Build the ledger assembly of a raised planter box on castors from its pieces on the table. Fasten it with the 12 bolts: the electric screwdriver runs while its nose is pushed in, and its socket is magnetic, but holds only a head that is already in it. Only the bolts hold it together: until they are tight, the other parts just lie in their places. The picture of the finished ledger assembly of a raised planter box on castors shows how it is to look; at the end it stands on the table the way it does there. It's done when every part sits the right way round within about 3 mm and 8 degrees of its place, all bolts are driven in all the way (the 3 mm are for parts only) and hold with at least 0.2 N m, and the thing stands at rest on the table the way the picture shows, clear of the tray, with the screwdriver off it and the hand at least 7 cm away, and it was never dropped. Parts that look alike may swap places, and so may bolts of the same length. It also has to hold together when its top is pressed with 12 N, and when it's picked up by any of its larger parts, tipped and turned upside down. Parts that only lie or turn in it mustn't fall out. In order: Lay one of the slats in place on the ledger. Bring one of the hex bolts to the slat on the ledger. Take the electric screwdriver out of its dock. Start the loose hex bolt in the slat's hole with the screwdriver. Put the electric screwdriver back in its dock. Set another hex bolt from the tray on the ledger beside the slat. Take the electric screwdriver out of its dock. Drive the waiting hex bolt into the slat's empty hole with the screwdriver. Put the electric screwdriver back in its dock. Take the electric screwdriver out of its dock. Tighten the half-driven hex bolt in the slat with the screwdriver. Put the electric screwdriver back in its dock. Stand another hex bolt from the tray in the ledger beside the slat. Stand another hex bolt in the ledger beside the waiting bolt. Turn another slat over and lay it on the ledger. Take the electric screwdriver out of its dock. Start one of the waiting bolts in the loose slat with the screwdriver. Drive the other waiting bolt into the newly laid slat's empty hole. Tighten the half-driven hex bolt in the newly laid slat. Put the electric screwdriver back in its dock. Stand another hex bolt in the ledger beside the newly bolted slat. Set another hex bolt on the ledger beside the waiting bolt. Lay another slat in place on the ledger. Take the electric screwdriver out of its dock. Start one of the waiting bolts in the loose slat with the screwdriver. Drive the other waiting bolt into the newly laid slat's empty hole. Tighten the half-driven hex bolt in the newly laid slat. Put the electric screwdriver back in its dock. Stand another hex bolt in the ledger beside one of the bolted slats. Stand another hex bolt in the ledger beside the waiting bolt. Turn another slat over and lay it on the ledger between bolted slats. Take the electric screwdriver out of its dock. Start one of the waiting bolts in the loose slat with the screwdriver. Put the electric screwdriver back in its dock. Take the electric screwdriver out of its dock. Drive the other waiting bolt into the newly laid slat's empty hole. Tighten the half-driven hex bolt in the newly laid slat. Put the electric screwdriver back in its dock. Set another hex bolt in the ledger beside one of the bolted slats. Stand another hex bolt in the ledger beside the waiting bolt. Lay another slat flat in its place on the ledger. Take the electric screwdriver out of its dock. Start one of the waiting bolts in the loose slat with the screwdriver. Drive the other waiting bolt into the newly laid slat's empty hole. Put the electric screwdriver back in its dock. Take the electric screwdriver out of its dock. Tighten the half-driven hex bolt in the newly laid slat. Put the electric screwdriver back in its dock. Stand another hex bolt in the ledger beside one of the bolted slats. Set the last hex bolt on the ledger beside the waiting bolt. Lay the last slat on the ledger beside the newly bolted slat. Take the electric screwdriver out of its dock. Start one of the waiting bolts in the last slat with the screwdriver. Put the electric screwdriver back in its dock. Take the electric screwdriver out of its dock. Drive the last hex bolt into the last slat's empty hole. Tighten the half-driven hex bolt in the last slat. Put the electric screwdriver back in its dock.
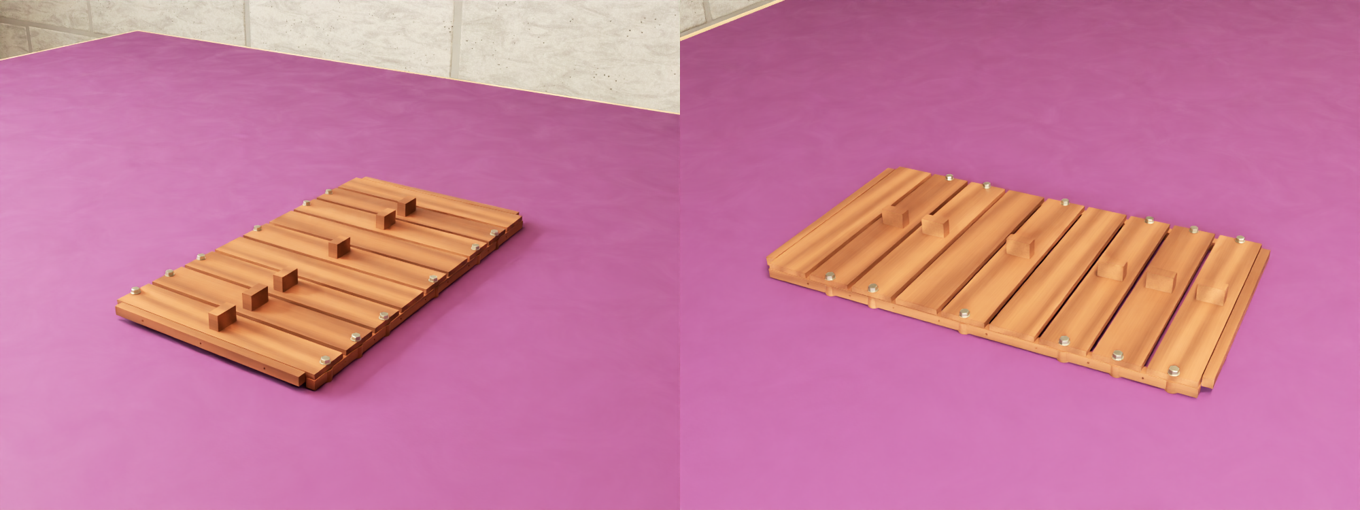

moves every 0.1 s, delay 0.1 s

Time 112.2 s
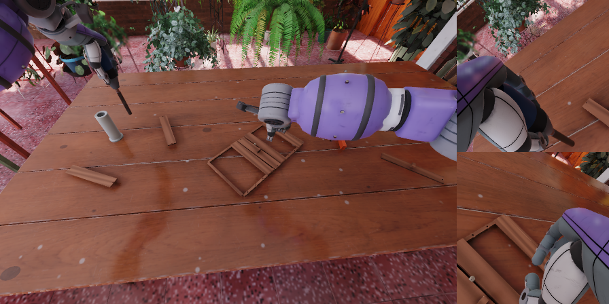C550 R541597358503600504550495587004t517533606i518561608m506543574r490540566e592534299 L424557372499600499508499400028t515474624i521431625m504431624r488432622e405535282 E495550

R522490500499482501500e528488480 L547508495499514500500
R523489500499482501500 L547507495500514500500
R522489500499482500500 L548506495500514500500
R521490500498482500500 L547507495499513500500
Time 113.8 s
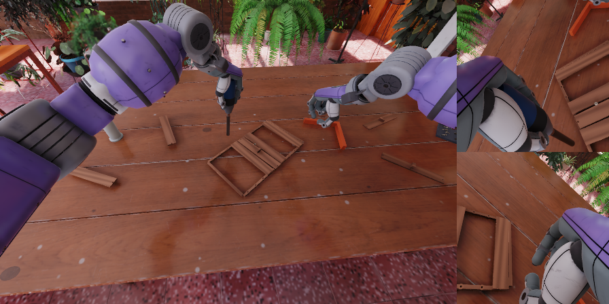C550 R568584358500600500470500596004t517533606i518561608m506543574r490540566e618525274 L505572365496600499432496426028t516474624i521431625m504431624r488432622e439542298 E495550

L541506497500512500500
L534505497500510500500
L524502497500507500500m500506498
L513500498
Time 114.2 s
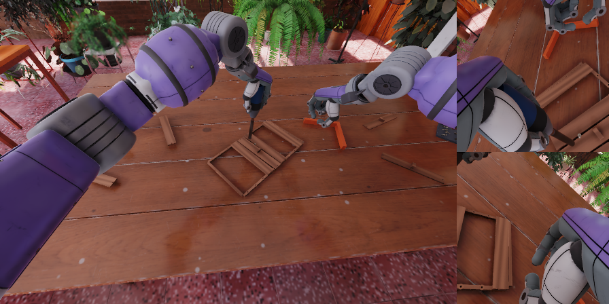C550 R568584358500600500471500596004t517533606i518561608m506543574r490540566e618525274 L523575364496600499420496440028t516474624i521431625m504431624r488432622e454541300 E495550

L505499499
L500499500
Lt503473491
hold
hold
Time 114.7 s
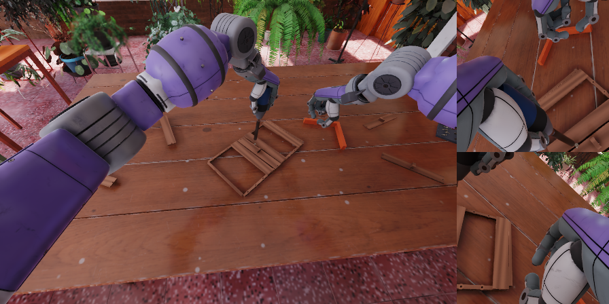C550 R568584358500600500471500596004t517533606i518561608m506543574r490540566e618525274 L526576364496600499419496442028t516474624i521431625m504431624r488432622e457541300 E495550

hold
Lt502473490i499516495
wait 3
L500496500
L499487500
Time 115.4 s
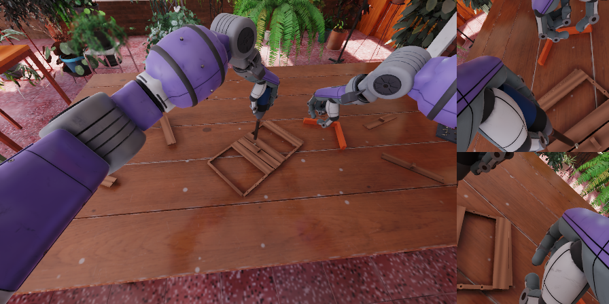C550 R568584358500600500471500596004t517533606i518561608m506543574r490540566e618525274 L526576364496600499419496442028t515474624i520431625m504431624r488432622e457541300 E495550

L494477500
L481472501500495500500
L468472504500490500500e473488501
Re500497501 L460472505500488500500
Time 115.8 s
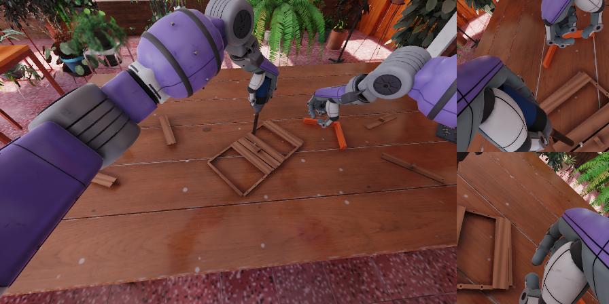C550 R568584358500600500471500596004t517533606i518561608m506543574r490540566e618525274 L523568364496600499420496440028t515473624i520431625m504431624r488432622e454538301 E495550

L457473505500487500500
L456475505500487500500
L454478505500487500500e470489494
L451488505500487500500
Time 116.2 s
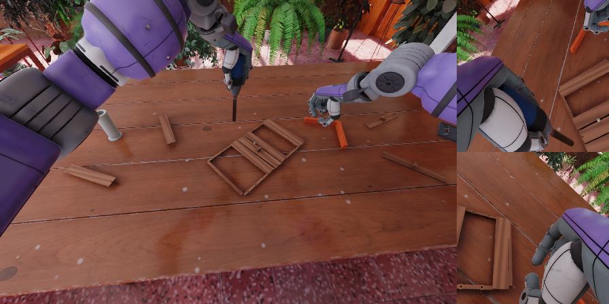C550 R568582358500600500470500596004t517533606i518561608m506543574r490540566e618523274 L505556366496600499433497426028t515473624i520431625m504431624r488432622e441533300 E495550

L449495506500486501500
L451500505499485501500
L452497505500485500500m501506498
L452498504500486500500
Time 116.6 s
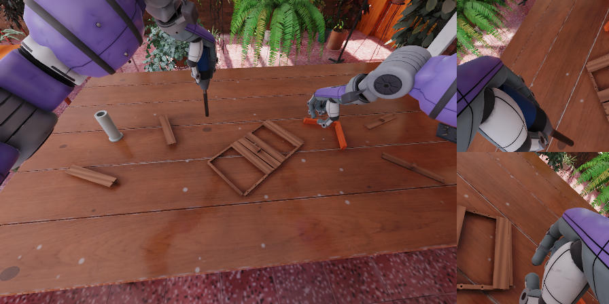C550 R568583358500600500470500596004t517533606i518561608m506543574r490540566e618523274 L486554368496600498447496415028t515473624i520431625m504431624r488432622e428533296 E495550

L451499504500486500500
L450500504500485500500e476497488
L451500504499485500500
L449498506500485501500
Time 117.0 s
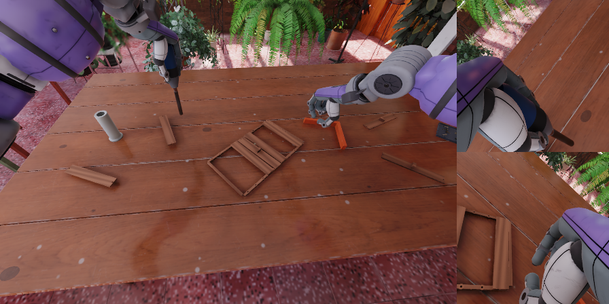C550 R568583358500600500470500596004t517533606i518561608m506543574r490540566e618523274 L465553370497600498467497406028t515473624i520431625m504431624r488432622e417533291 E495550

L450499506500486501500t503474491
L450500506500486501500
L449500506500485500500
L449499506500485500500
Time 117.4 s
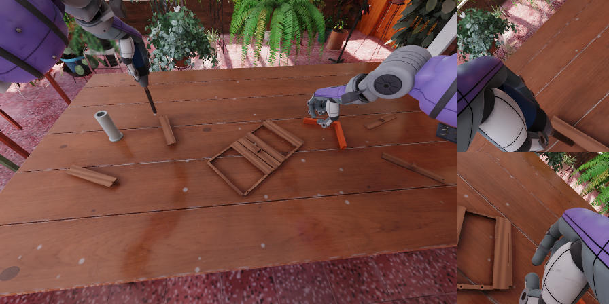C550 R568583358500600500470500596004t517533606i518561608m506543574r490540566e618523274 L441554372497600496491496400028t515473624i520431625m504431624r488432622e411532287 E495550

L449498505500485500500
L450495505500486501500e491491494
L449494504500486501500
L452493504500486501500
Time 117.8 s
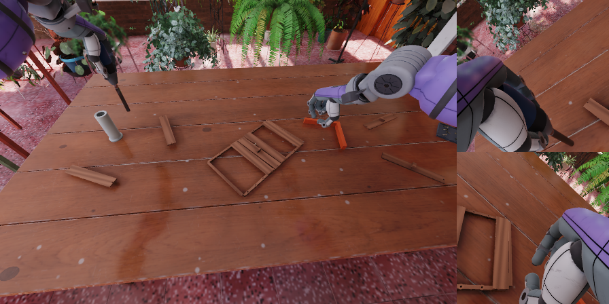C550 R568583358500600500471500596004t517533606i518561608m506543574r490540566e618523274 L419553374499600495513496401028t515473624i520431625m504431624r488432622e406529284 E495550

L455492505501486500500
L464495504501489500500
L476497502500493501500
L489498501
